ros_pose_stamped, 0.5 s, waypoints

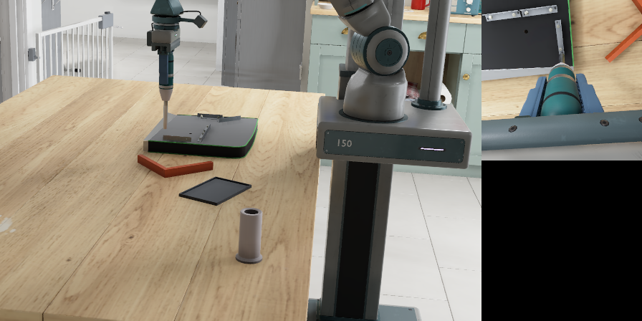R 33 -511 189, 0 1 -100, 100 -4 0, 36. Base. Camera 1964 -152 581, -95 -8 -29, -10 99 4
pose: {position: {x: 0.0331, y: -0.5115, z: 0.1886}, orientation: {x: -0.721, y: -0.693, z: -0.004, w: 0.002}}
gripper: {position: 0.0361}
base: {forward: 0.0000, left: 0.0000, turn_left: 0.000}

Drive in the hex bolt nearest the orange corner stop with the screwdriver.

pose: {position: {x: 0.0338, y: -0.5133, z: 0.1842}, orientation: {x: -0.675, y: -0.738, z: 0.000, w: 0.003}}
gripper: {position: 0.0261}
base: {forward: 0.0000, left: -0.0001, turn_left: 0.000}
